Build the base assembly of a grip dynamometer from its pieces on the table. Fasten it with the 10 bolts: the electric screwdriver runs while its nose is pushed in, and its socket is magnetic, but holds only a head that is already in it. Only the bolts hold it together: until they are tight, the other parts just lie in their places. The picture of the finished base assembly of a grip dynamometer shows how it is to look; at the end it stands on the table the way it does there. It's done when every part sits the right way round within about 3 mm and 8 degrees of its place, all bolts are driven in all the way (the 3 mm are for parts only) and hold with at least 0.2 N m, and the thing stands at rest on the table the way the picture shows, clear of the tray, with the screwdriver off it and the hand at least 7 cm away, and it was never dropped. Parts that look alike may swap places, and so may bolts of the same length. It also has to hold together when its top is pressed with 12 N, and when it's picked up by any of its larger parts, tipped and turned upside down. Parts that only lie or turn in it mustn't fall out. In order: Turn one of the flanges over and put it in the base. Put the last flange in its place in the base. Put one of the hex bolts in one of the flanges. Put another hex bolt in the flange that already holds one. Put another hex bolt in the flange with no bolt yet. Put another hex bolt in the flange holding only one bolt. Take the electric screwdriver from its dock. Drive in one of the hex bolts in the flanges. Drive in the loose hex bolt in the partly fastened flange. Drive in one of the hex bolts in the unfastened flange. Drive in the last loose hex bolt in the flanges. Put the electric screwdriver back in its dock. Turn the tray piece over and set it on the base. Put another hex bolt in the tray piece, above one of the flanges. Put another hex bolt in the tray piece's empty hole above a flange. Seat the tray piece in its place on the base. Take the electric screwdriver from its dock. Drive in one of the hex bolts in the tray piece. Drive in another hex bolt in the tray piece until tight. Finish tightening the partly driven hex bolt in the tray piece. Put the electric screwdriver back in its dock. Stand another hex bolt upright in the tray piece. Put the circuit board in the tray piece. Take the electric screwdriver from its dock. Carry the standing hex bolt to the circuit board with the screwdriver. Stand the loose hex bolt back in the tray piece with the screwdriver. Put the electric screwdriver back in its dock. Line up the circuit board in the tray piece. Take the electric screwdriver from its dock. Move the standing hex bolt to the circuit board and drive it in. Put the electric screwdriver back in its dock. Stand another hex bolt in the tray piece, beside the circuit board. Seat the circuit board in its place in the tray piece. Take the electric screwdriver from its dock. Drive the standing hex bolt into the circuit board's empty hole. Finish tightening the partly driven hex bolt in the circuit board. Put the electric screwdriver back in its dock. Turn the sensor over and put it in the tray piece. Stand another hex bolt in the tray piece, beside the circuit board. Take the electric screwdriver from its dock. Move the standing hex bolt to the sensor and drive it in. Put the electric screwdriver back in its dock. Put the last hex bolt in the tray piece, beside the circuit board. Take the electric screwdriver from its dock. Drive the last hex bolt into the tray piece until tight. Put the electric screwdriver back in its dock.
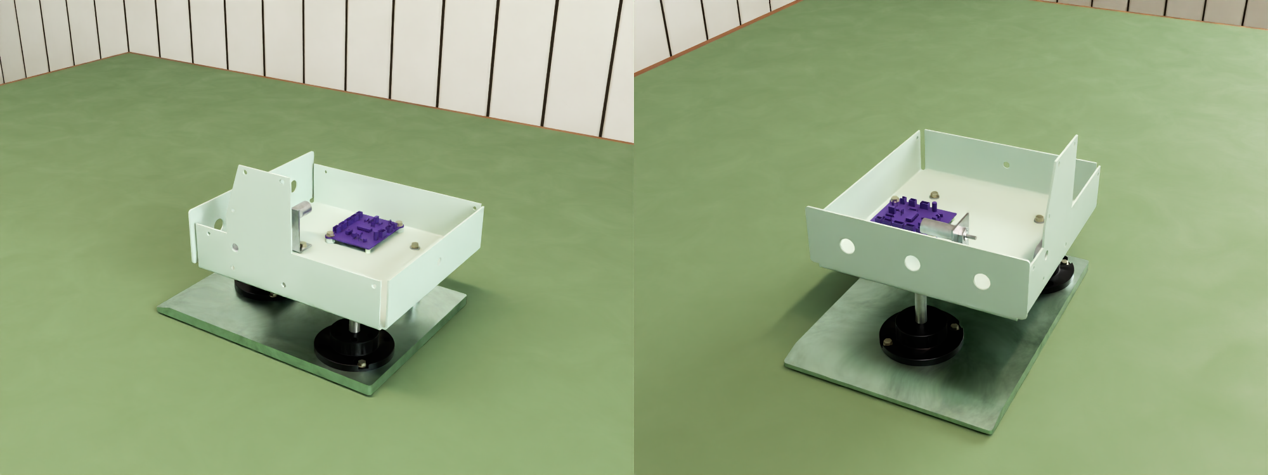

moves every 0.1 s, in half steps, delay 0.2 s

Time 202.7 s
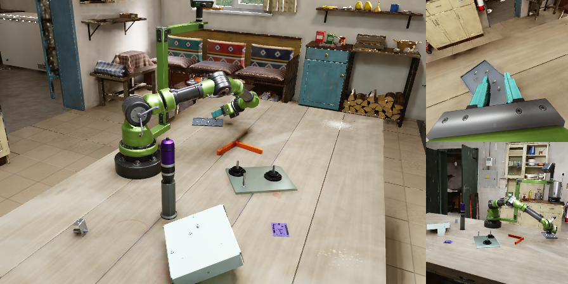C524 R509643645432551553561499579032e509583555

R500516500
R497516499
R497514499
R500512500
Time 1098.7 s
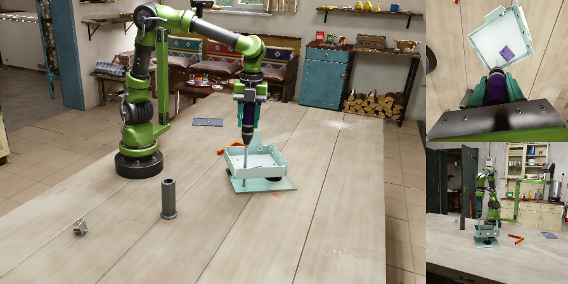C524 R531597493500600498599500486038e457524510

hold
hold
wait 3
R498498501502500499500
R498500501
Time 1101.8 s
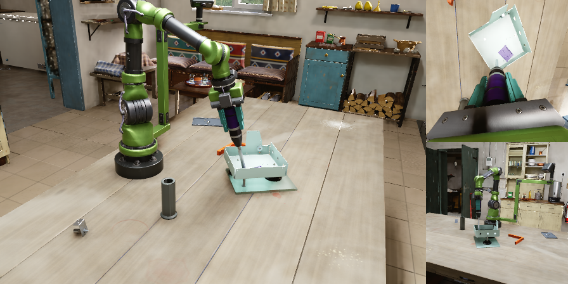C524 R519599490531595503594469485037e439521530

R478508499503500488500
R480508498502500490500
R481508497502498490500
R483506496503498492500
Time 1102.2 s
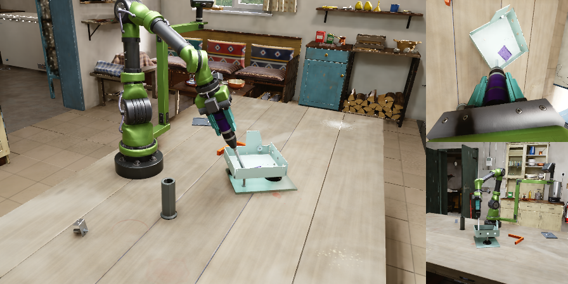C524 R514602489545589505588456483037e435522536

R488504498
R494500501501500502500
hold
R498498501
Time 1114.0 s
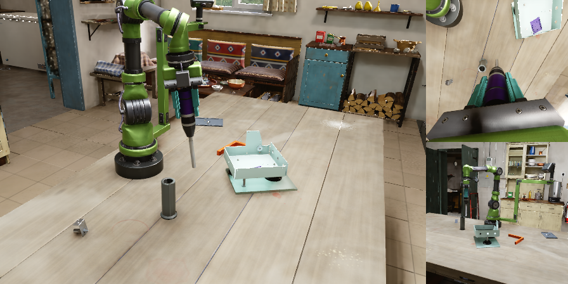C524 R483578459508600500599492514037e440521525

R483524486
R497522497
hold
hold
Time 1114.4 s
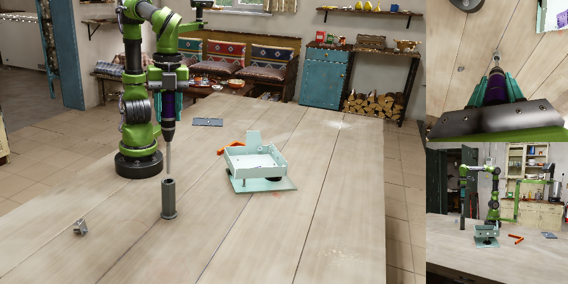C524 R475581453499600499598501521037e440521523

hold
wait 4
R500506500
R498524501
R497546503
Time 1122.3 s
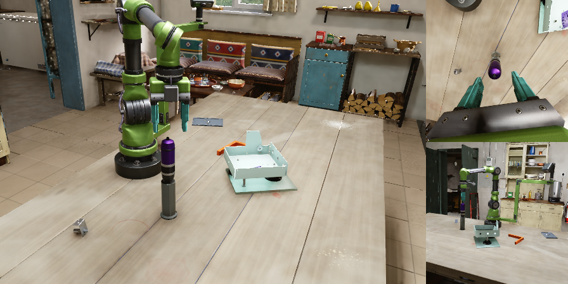C524 R480586456501600499597499523066e441521523

R602492545503490492500
R598492549502490490500
R594496551504490489500
R593500553502490490500
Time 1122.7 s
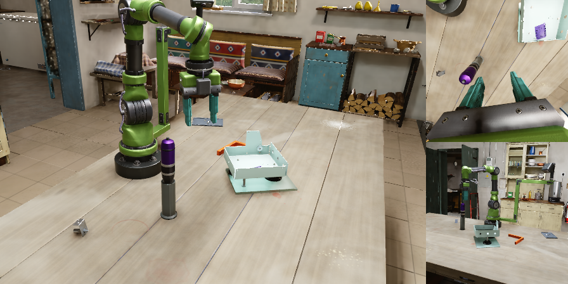C524 R501584464506600501595494529057e444521519

R589518555503492492500
R582540554503492492503
R571562548501492493500
R560576542501494493500
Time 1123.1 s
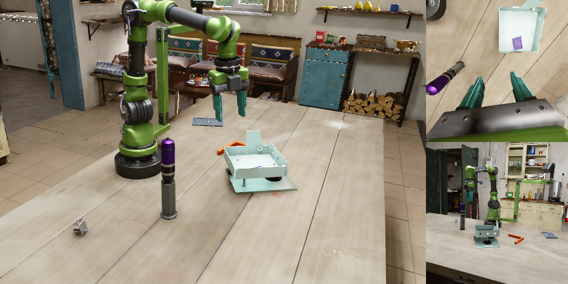C524 R520586476512599504593487535057e449521515

R549586538501496493500
R542592536501496493496e529510472
R537594536500496496500
R536592532500496496500
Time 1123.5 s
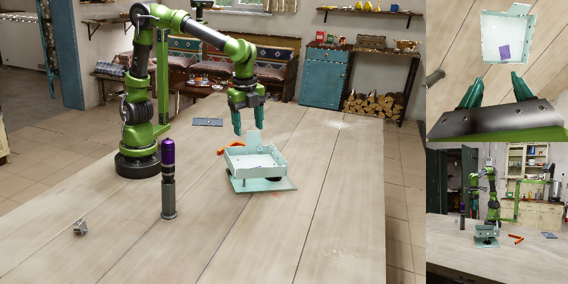C524 R534605486517598506590482540060e456523510

R534586533500496496506
R528578529500496496500
R519564518
R509546507
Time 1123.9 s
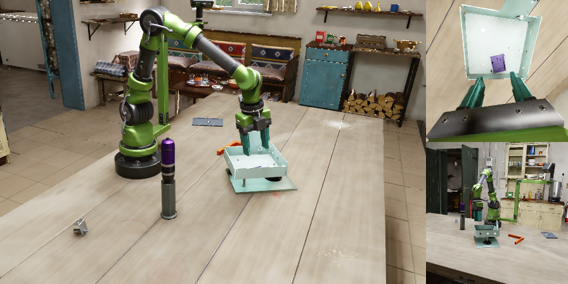C524 R540621493519598507589480542056e465527504

R503524501
hold
hold
R499500498
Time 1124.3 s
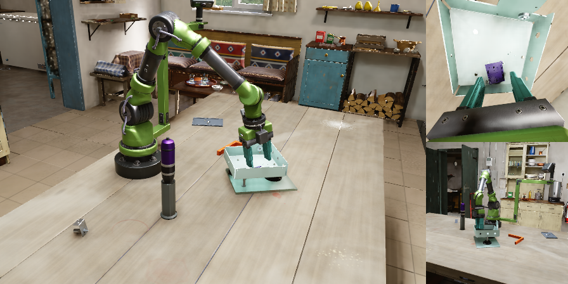C524 R542629494520598507588479542056e468529502

hold
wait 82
R499504503499500503503
R501516506494500511500
R502528510490502517497
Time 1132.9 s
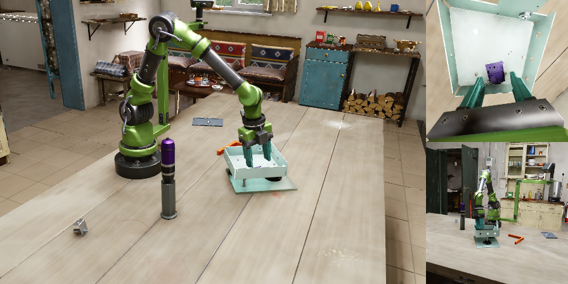C524 R542630494518598506588481543056e469529503

R501536508
R502532504498500505497
R501518502
R503506501500500500497
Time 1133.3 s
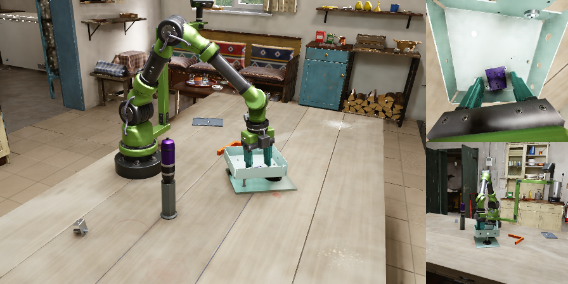C524 R542636496511599503590489543053e475532503

hold
R500500500500500500497
hold
R500498500500500500497
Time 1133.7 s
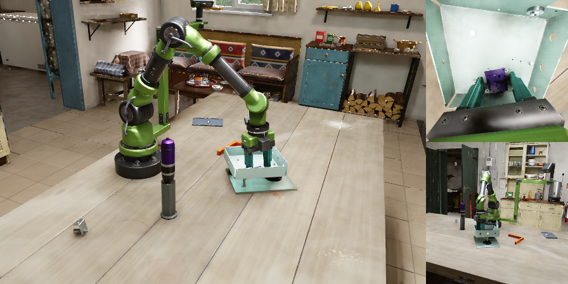C524 R543637496511599503590489543050e476532502

R500500500500500500497
R500500500
R500500500500500500497
R500500500500500500497
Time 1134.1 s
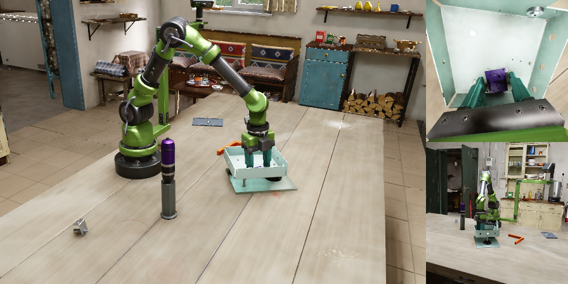C524 R543636496511599503590489543047e476532502

hold
hold
R500500500500500500497
R500500500500500500497
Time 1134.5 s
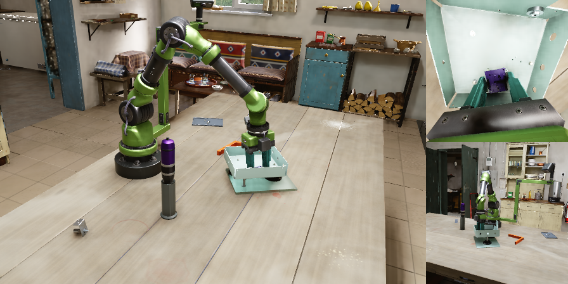C524 R543636496511599503590489543044e476532502

hold
R500500500500500500497
hold
R500500500500500500497
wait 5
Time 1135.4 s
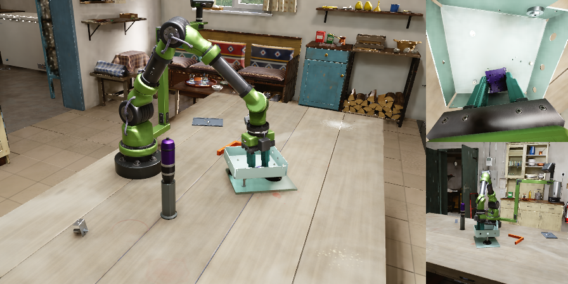C524 R543636496511599503590489543040e476532502

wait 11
R500494500498504501500
R501486502500510504500
R501484502499518507500
R499492503498528512500
R499498503499530513500
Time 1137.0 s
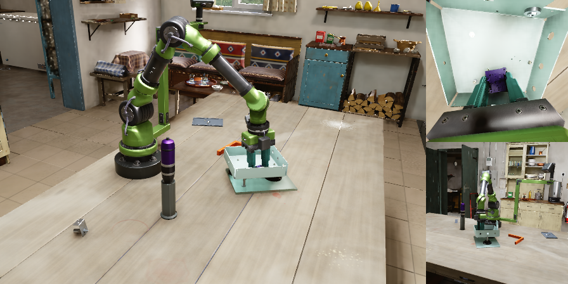C524 R543634496508600501593492536040e476532504

R499500503500526511500
R498500501498516505500
R499500498
hold
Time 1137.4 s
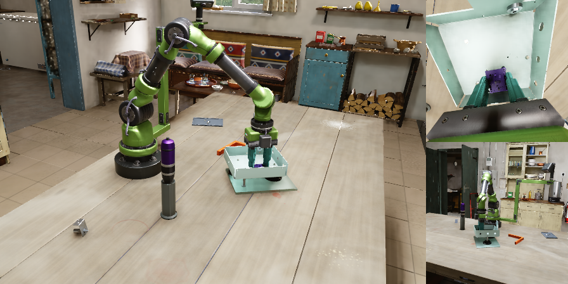C524 R543634497501600500598499519040e478533505

hold
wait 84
R500504500
R500512500503502501500
R498516501
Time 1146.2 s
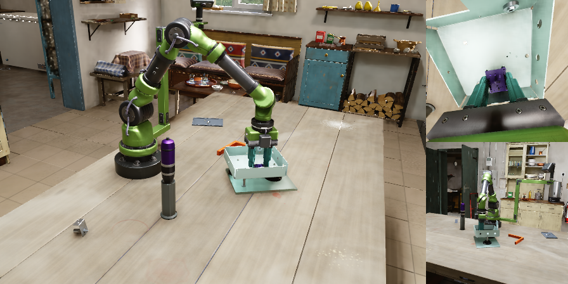C524 R543635496501600500598499518040e479533506

R500512500
R500506500
hold
hold
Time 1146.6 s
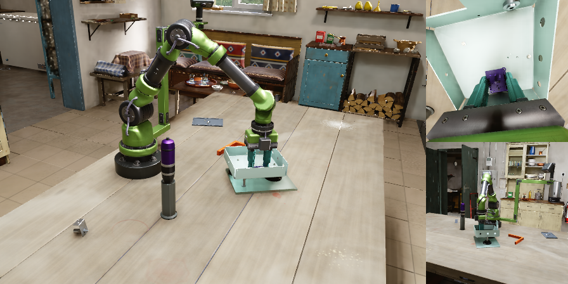C524 R542636496500600500598500517040e480534505

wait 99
R499504498
R499502498
hold
R499504498
hold
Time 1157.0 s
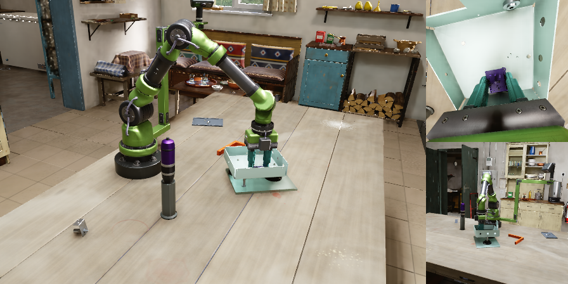C524 R542636496500600500598499517040e480534505

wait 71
R500504500500500500515
R500504500500500500507
hold
hold
hold
R500490500500500500503
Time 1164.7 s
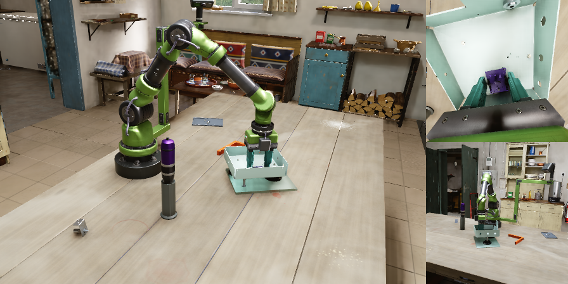C524 R542637496500600500598500517047e480534505

R500472500500500500505
R502462499
R499464498
R499476498
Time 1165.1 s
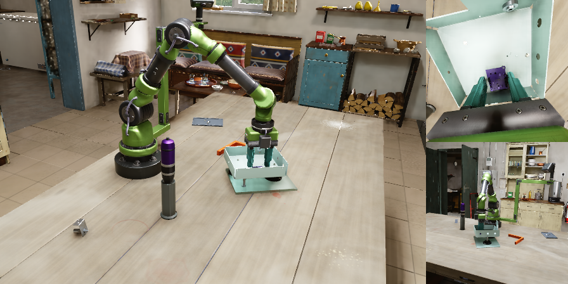C524 R542632496500600500598499517049e478532506

R500488500
hold
hold
hold
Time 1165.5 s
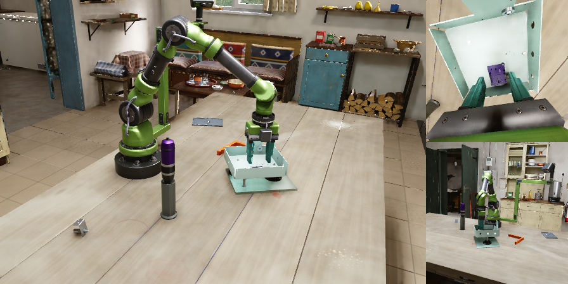C524 R542629496500600500598500517052e476531506

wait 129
R500498500
R497480497
R493458494500500500505
R484438483
R473426473500500500503
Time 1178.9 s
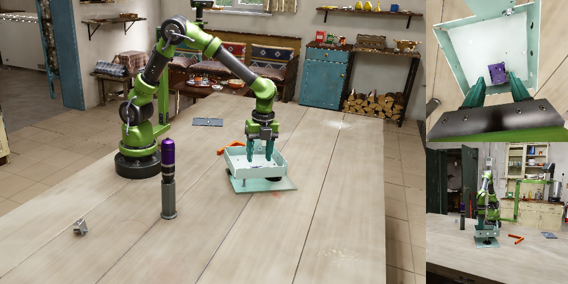C524 R542624495500600500598499517052e474530507

R463416466
R459410461
R458406459500498500500
R458406459
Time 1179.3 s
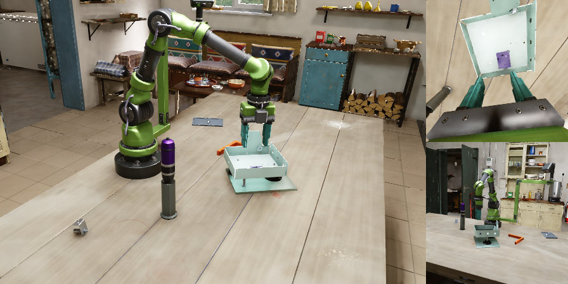C524 R534605487501600500598499518055e464525510

R453414457
R446424456501500502504
R433442451
R422460446498498501506
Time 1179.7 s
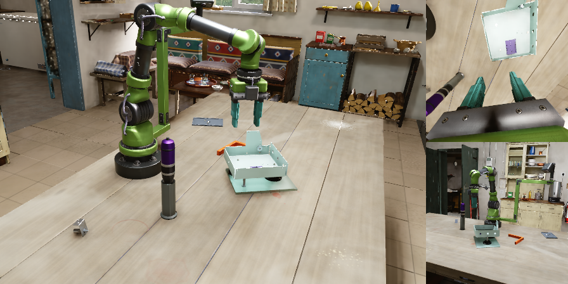C524 R524589479501600500598499518055e455522513

R413478444
R408492444
R407502447
R407508451501498502500
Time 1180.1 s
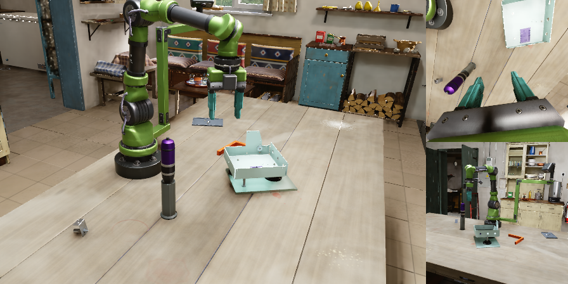C524 R507583468501600499598499519061e446521517

R405514456
R403522461500498500504
R410526467
R423526472
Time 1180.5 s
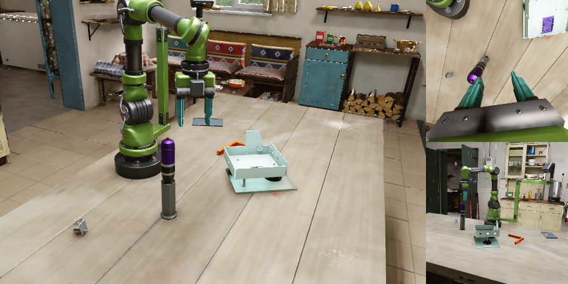C524 R486586458501600500598499521061e441521521

R449528483499500503500
R474526491499500503497
R490518498
R497506499
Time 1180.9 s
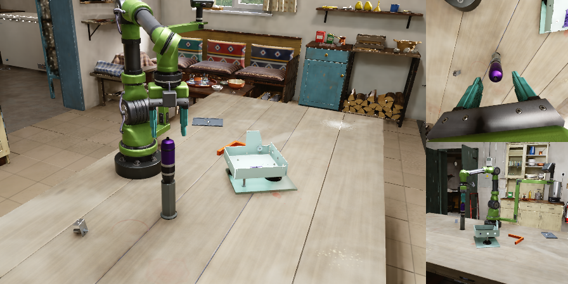C524 R475592454500600499598500521065e439521522

hold
hold
hold
hold
hold
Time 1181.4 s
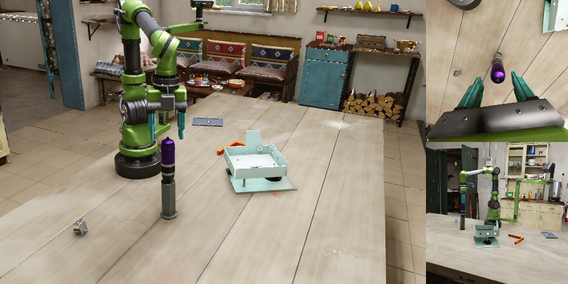C524 R474592454500600499598500521062e439521522

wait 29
R500506500500500500503
R502520499
R502536499500500500494
R502550499
R502558499500500500486
